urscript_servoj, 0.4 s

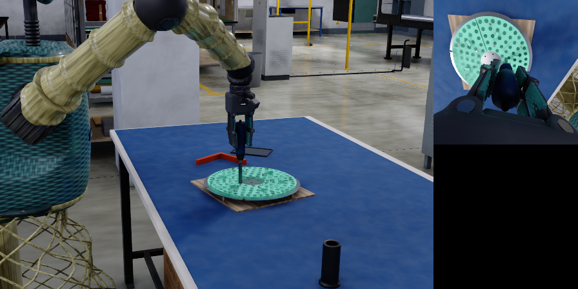R joints 134 32 48 114 -61 -64 -37, 661 -102 180, 2 1 -100, -99 -15 -2, 34. Torso joints 513. Base. Camera 370 -1765 646, 12 95 -27, 99 -13 0
servoj([2.3404, 0.5595, 0.8372, 1.9872, -1.0584, -1.1124, -0.6539])
rq_move(178)
set_torso([0.513])
set_base([0.000, 0.000, 0.0000])

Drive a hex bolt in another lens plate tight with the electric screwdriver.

servoj([2.3414, 0.5566, 0.8376, 1.9834, -1.0486, -1.1193, -0.6587])
rq_move(200)
